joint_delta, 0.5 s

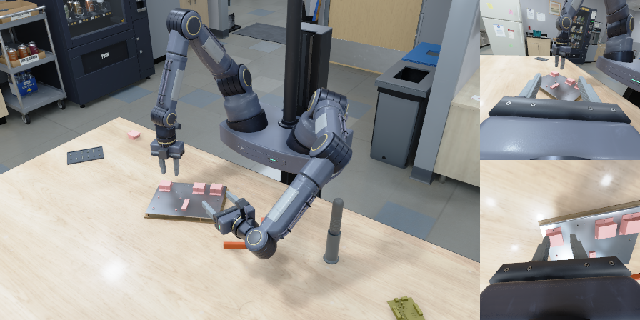R joints -15 40 -26 114 -5 26 -24, 418 -231 86, 2 1 -100, -39 92 1, 40. L joints 26 76 25 54 32 96 57, 538 99 178, -34 -94 0, -94 34 0, 73. Torso joints 535. Base. Camera 1331 799 1007, -66 -51 -54, -60 80 -2

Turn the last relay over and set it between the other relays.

R675423494533475483378508 B500500500
